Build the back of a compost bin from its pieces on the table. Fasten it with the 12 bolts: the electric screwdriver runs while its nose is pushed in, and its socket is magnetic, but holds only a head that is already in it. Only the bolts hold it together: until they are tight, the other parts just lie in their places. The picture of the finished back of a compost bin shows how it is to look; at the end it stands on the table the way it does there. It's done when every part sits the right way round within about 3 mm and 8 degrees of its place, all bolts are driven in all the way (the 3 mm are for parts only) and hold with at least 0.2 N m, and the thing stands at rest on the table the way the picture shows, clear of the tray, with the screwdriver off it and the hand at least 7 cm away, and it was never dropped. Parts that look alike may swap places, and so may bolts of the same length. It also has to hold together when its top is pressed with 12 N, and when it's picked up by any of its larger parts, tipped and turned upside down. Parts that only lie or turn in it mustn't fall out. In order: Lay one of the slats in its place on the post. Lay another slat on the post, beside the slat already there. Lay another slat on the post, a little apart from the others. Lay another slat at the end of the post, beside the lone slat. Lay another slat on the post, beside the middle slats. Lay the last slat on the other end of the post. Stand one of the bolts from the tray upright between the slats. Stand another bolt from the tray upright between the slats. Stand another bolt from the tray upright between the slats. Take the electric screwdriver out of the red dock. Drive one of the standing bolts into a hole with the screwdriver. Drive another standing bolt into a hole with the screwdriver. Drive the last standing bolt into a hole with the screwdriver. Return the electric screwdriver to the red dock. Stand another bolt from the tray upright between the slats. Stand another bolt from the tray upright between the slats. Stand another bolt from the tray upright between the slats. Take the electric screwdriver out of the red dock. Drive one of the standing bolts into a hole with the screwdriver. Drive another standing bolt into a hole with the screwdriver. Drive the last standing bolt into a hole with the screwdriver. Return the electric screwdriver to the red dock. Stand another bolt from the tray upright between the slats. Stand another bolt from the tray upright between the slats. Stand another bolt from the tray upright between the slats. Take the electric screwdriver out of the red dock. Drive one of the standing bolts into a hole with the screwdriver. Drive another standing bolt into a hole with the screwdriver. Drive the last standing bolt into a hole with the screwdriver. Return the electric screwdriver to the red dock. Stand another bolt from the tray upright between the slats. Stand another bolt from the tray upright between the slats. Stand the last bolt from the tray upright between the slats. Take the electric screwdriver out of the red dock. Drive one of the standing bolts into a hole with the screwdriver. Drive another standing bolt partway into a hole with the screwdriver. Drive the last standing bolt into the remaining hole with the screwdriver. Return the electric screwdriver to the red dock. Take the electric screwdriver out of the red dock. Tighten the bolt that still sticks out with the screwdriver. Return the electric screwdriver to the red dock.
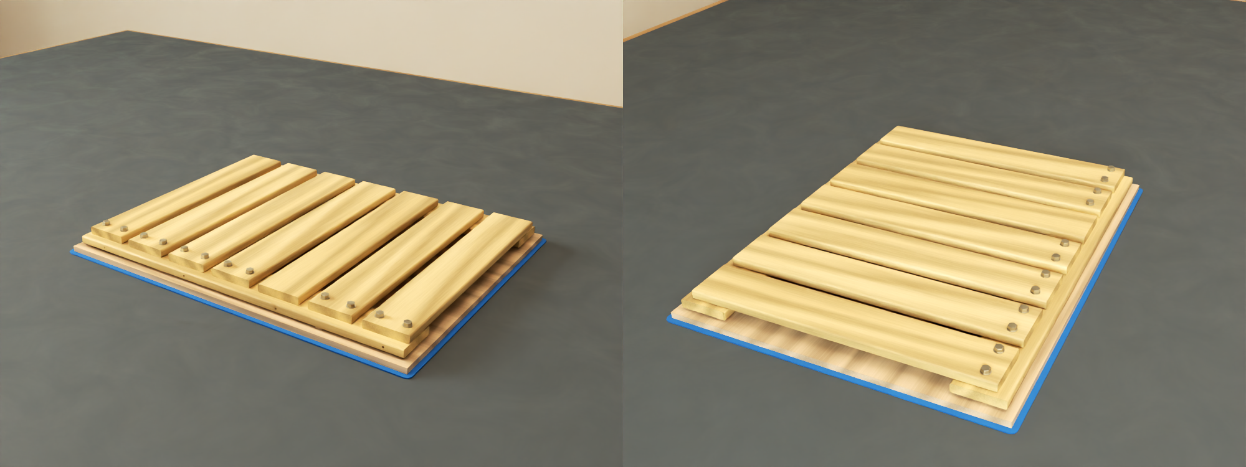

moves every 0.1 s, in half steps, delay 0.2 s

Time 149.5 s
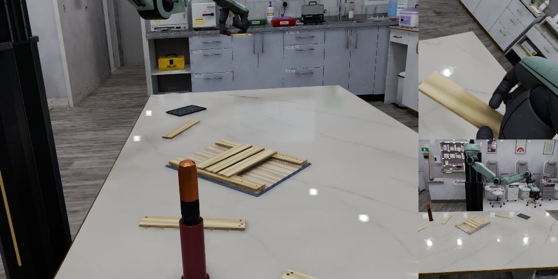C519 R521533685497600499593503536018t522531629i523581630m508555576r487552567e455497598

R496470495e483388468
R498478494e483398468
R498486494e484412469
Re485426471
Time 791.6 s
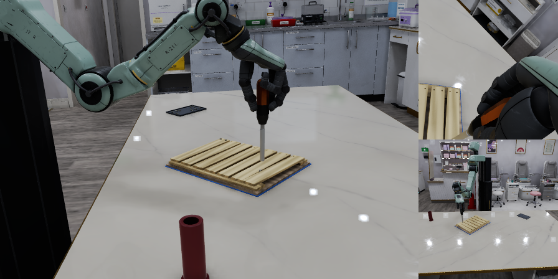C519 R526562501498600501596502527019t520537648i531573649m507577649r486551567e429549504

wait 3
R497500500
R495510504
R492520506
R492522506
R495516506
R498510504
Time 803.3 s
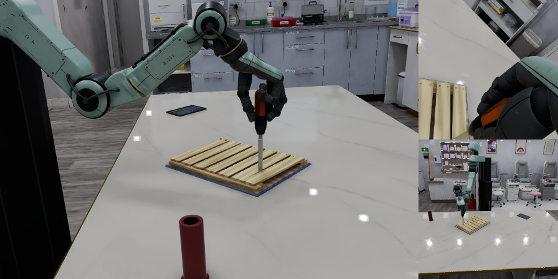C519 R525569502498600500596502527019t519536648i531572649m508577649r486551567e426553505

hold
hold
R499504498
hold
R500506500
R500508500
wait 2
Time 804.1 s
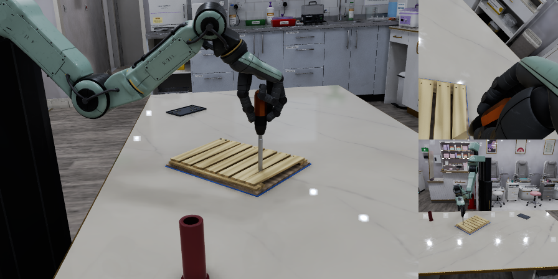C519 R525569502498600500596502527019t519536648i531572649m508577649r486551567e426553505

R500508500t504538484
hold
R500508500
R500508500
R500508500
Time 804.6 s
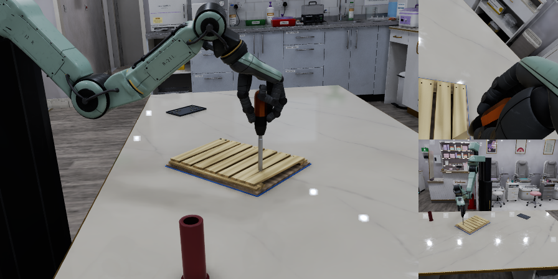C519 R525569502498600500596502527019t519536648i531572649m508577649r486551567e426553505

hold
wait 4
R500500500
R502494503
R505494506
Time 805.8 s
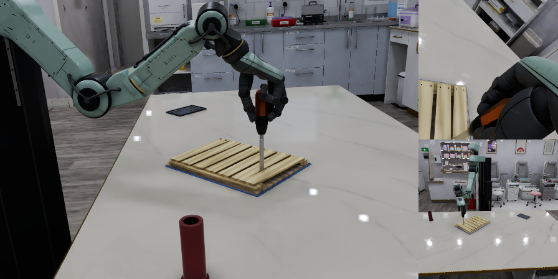C519 R527569504498600501596502527019t520536648i531572649m508576649r486551567e427552506

R503470498
R509474496
R514480495
hold
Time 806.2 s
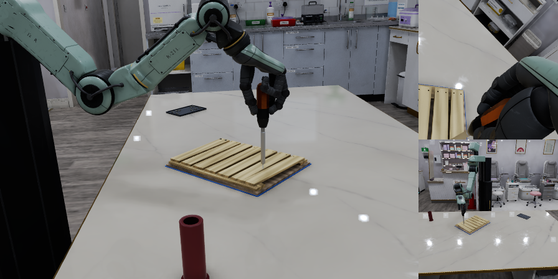C519 R528563504498600500596502527019t520536648i531572649m508576649r486551567e430550505

hold
hold
hold
hold
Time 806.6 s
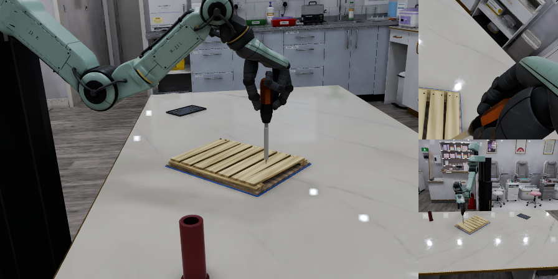C519 R529562503498600501596502527019t520536648i531572649m508576649r486551567e431549505

R500498500
hold
hold
hold
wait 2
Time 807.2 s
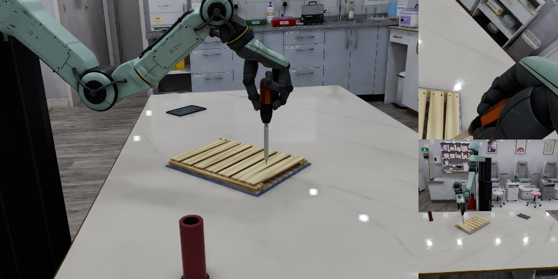C519 R529562503498600501596502527019t520536648i531572649m508576649r486551567e431549505

hold
hold
hold
hold
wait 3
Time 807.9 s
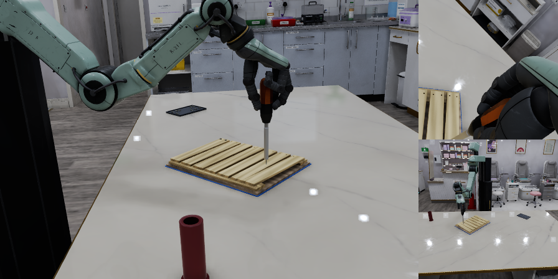C519 R529562503498600501596502527019t520536648i531572649m508576649r486551567e431549505

hold
hold
hold
hold
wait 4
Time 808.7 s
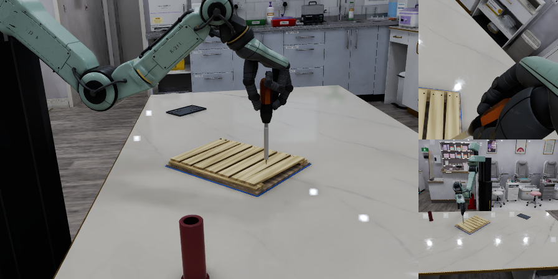C519 R529562503498600501596502527019t520536648i531572649m508576649r486551567e431549505

hold
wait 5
R496498511
R491498527t502538484
R485500547
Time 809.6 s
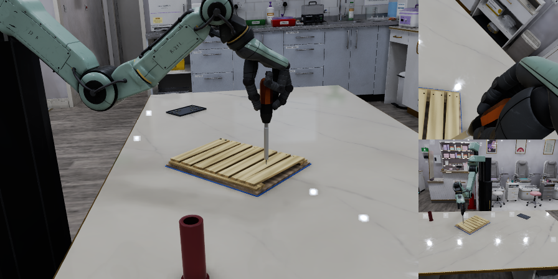C519 R529562503498600501596502527019t520536648i531572649m508576649r486551567e431549506

R480502566
R477500575
R475498579
R474496578
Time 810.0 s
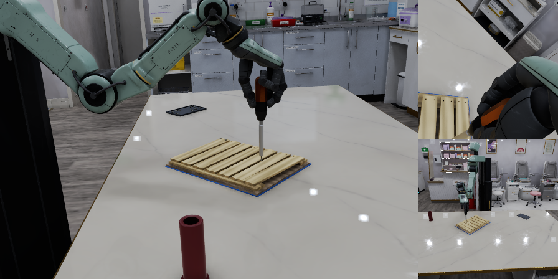C519 R525563515498600500596502527019t519536648i531572649m508576649r486551567e428553512

R473498576500498500500
R474498575
R474500578
R475498577500500500500
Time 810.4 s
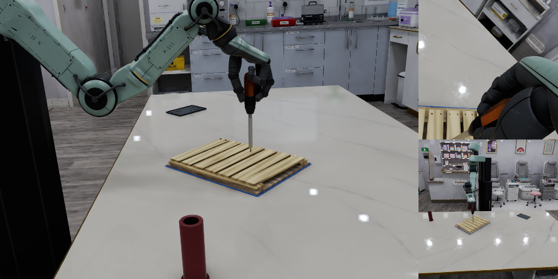C519 R520562532498600500596501528019t519536648i531572649m508576649r486551567e424557521

R474498575
R474498575
R474500575
R478500564
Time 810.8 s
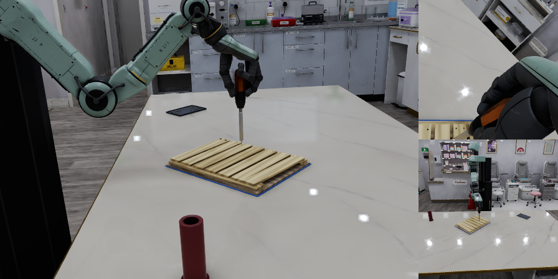C519 R514563549499600500596501527019t519536648i531572649m508576649r486551567e420559529

R484500545
R491498524
R494498509
hold
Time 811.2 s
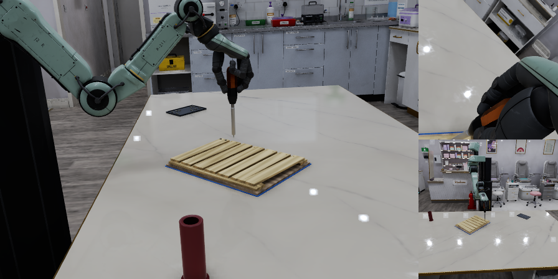C519 R510563562499600500596501527019t519536648i531572649m508576649r486551567e418560534

hold
hold
hold
hold
hold
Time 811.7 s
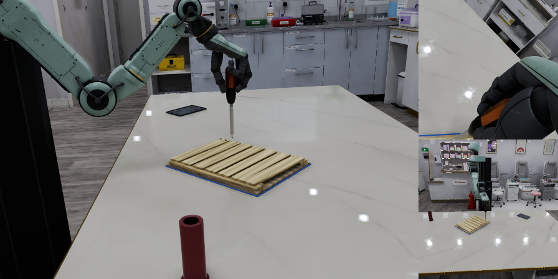C519 R510563563498600500596502528019t519536648i531572649m508576649r486551567e418560534

hold
hold
hold
hold
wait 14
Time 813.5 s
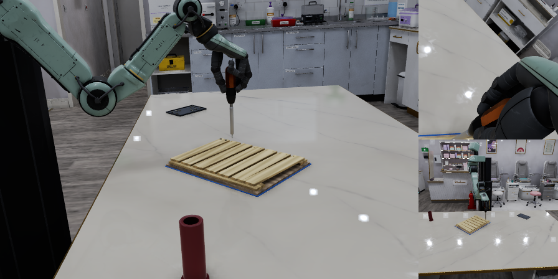C519 R510563563498600500596501528019t519536648i531572649m508576649r486551567e418560534

hold
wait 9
R497502500
R493504500
R493504500
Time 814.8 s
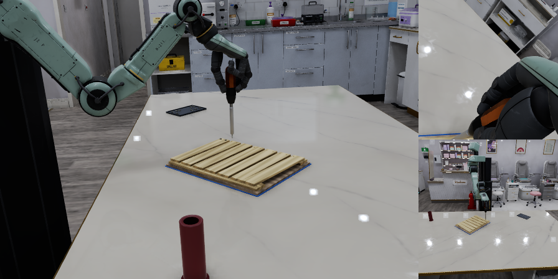C519 R510563562498600500596502528019t519536648i531572649m508576649r486551567e418560534

R497504500
R499504498
R499502498
R498500501
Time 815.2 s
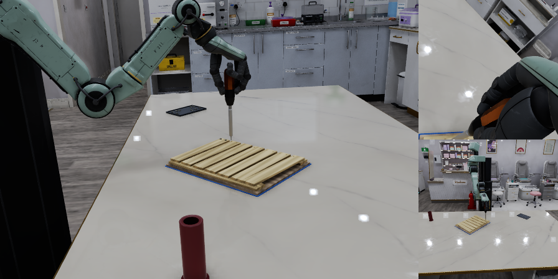C519 R509565562498600500596501528019t519536648i531572649m508576649r486551567e417561534

hold
hold
hold
R499500498
hold
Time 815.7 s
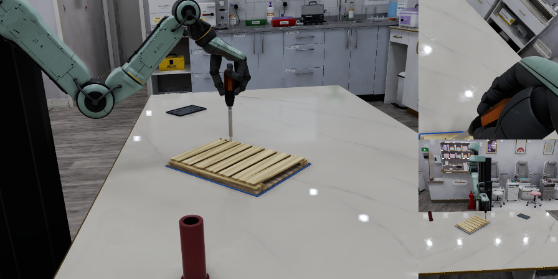C519 R509565563498600500596501528019t519536648i531572649m508576649r486551567e417561534

hold
hold
hold
hold
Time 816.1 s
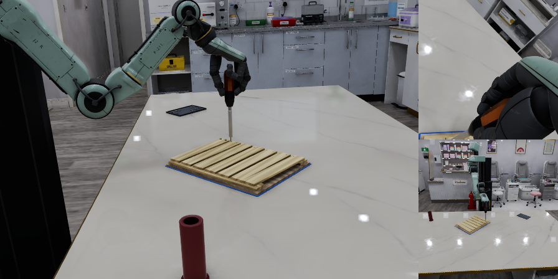C519 R509565563498600500596501528019t519536648i531572649m508576649r486551567e416561534

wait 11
Ri497485495
hold
hold
Ri498485494
hold
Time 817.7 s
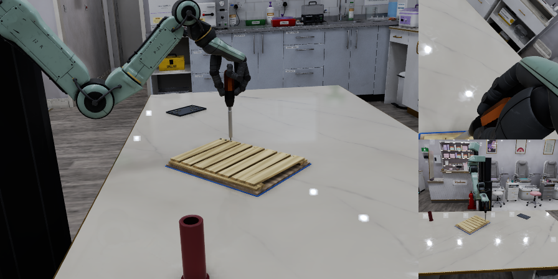C519 R509565563498600500596501528019t519536648i530572650m508576649r486551567e416561534

hold
hold
hold
R500498500
R501500502
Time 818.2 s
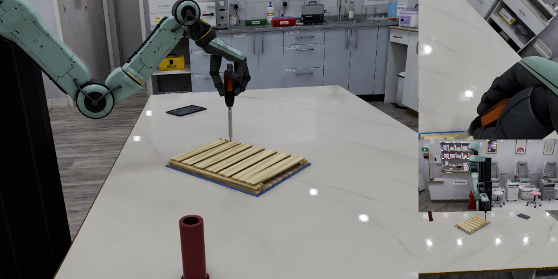C519 R509565563498600500596501528019t519536648i531572649m508576649r486551567e416561534

Rt503539484
R501502502
hold
R497500500
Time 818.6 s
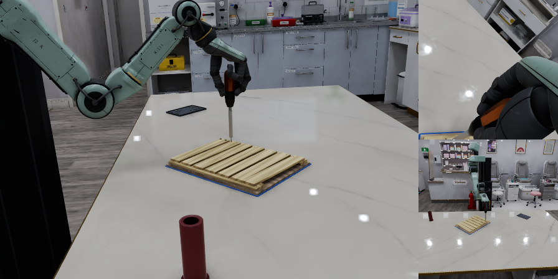C519 R509566563498600500596501528019t519536648i531572649m508576649r486551567e416561534

hold
R499500498
R500500497
R502498499
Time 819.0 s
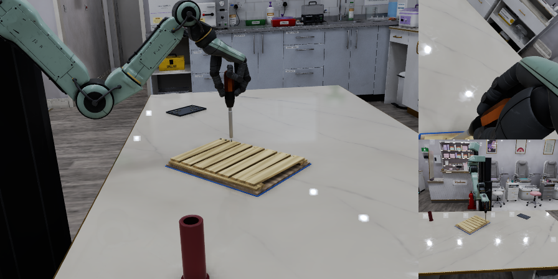C519 R509566563499600500596501528019t519536648i531572649m508576649r486551567e416561534

R503498500
R502498503
hold
R497498502
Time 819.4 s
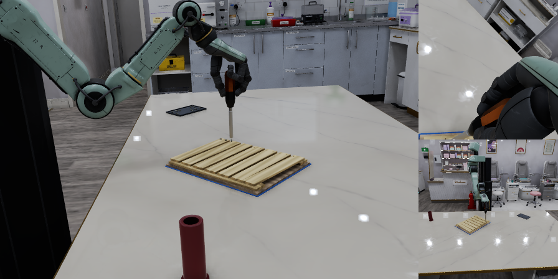C519 R509566563498600500596502528019t519536648i531572649m508576649r486551567e417561534

hold
R496498498
hold
R500498497
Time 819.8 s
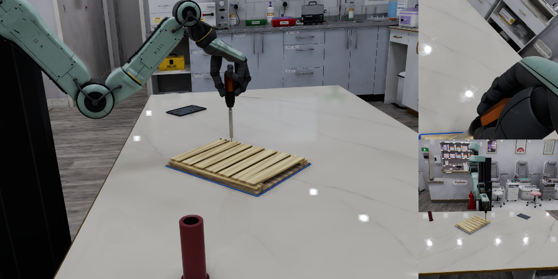C519 R509566563498600500596502528019t519536648i531572649m508576649r486551567e416561534

hold
R502500499
R503500500
hold
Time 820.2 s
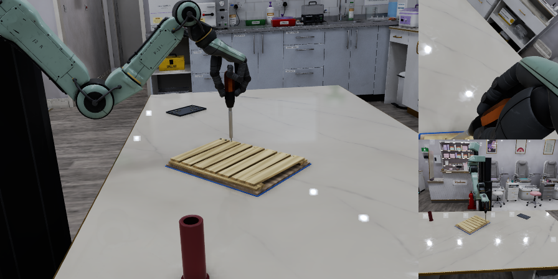C519 R509566563498600500596501528019t519536648i531572649m508576649r486551567e416561534

R500498503
R497498502
R496498501
hold
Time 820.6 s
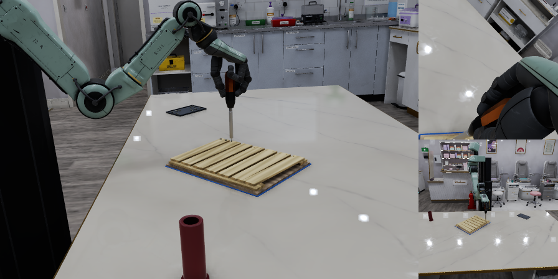C519 R509566563498600500596502528019t519536648i531572649m508576649r486551567e416561534

R498500497
R499500496
hold
R503498500
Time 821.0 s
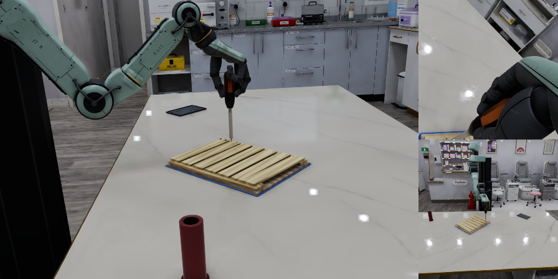C519 R509567563498600500596501528019t519536648i531572649m508576649r486551567e416561534

hold
hold
R498498501
hold
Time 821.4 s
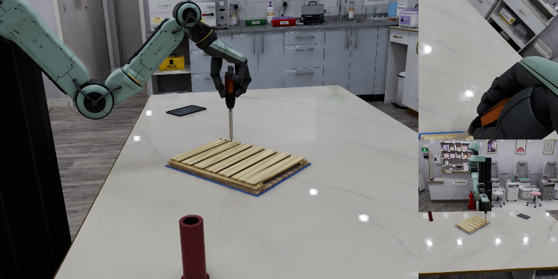C519 R509567563498600500596502528019t519536648i531572649m508576649r486551567e416561534

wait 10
Rt504539483
hold
hold
hold
hold
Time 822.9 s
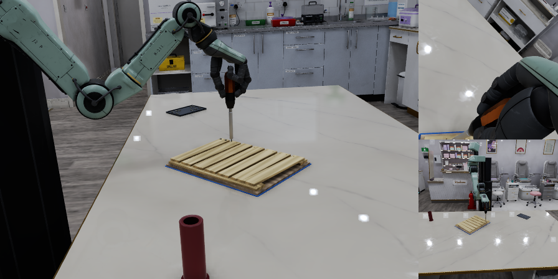C519 R509567563498600500596501528019t520536648i531572649m508576649r486551567e416561534

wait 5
R499502498
R499504498
hold
hold
hold
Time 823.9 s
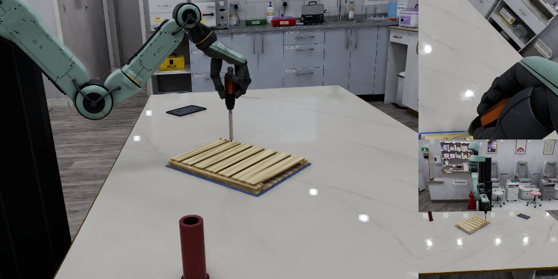C519 R509568563498600500596501528019t520536648i531572649m508576649r486551567e416562534

hold
Rm499479490
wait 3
R500502500
R500508500
R498510501i497485494
R497510500t503538484
R500510500500500500500
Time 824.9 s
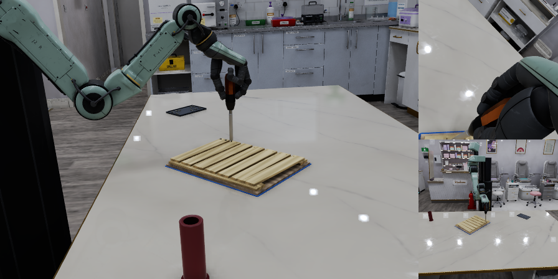C519 R509568563499600500596501528019t520537648i531572649m508576649r486551567e415562533

hold
hold
R499508498
hold
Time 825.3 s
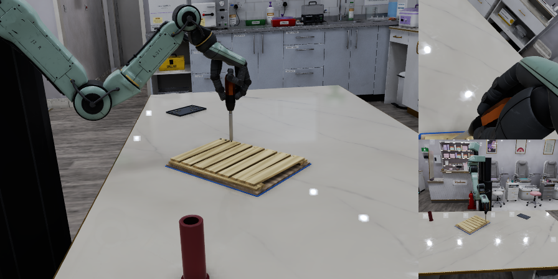C519 R509569563499600500596501528019t520537648i530572649m508576649r486551567e415562533

hold
R500510500
hold
hold
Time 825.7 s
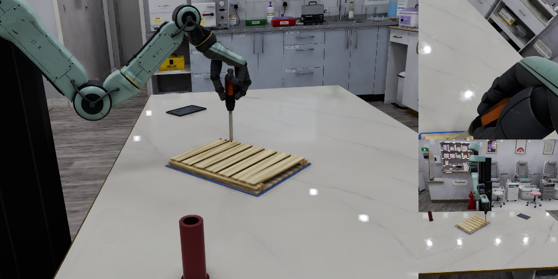C519 R509569563499600500596501528019t520537648i530572649m508576649r486551567e415562533

hold
hold
hold
hold
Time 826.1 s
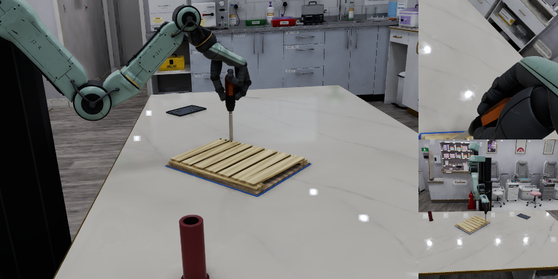C519 R509569563499600500596501528019t520537648i530572649m508576649r486551567e415562533

R499510498
hold
hold
hold
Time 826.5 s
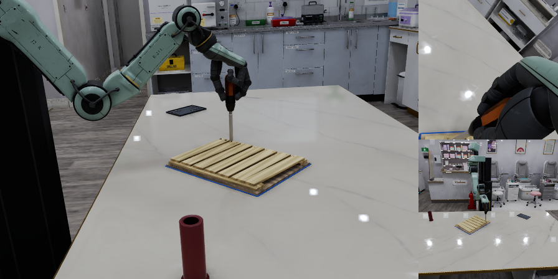C519 R509569563499600500596501528019t520537648i530572649m508576649r486551567e415562533

hold
R500510500
hold
hold
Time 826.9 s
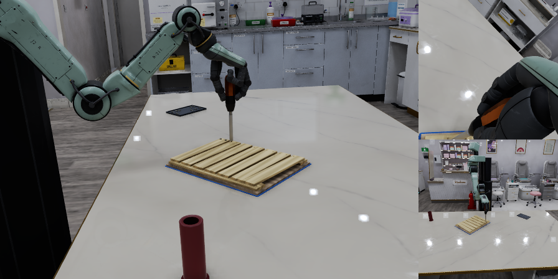C519 R509569563499600500596501528019t520537648i530572649m508576649r486551567e414562533

Rt502538484
hold
hold
R498510501t503538484
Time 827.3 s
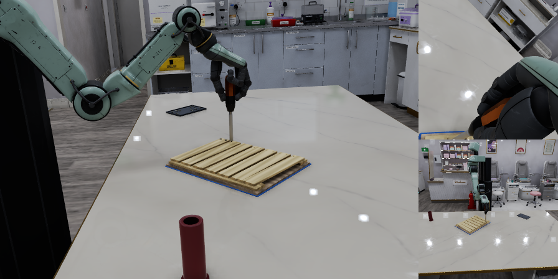C519 R509569563499600500596501528019t519537648i530572649m508577649r486551567e414562533

hold
R499510498
hold
hold
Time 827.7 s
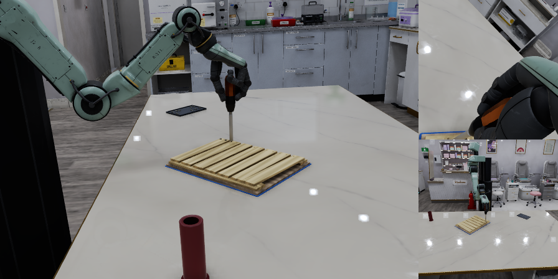C519 R509570563499600500596501528019t519537648i530572649m508577649r486551567e414562533

hold
hold
hold
R500510500
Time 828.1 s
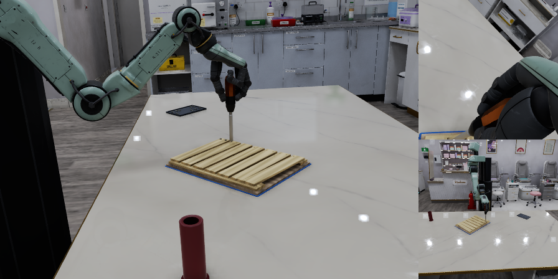C519 R509570563499600500596501528019t519537648i530572649m508577649r486551567e414562533

hold
Rt504538484
R497510500
hold
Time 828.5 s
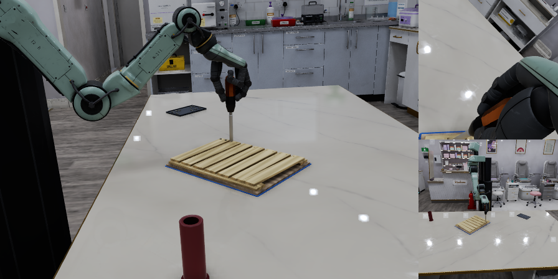C519 R509570563499600500596501528019t519537648i530572649m508577649r486551567e414562533

hold
hold
R500510500
hold
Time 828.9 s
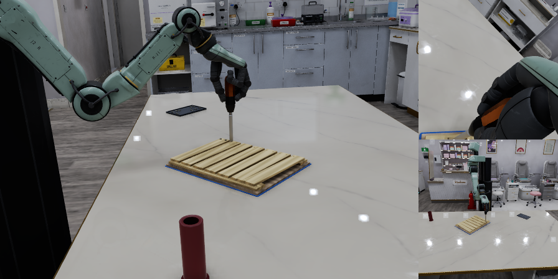C519 R509570563499600500596501528019t519537648i530572649m508577649r486551567e414563533

R499510498
hold
hold
hold
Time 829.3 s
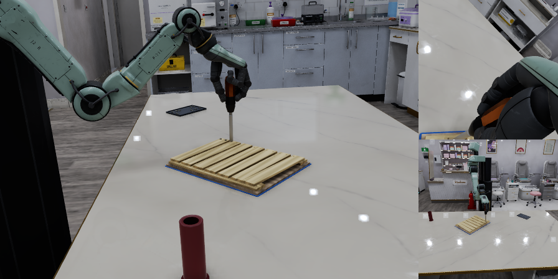C519 R509570563499600500596501528019t519537648i530572649m508577649r486551567e414563533

hold
R500510500
hold
hold
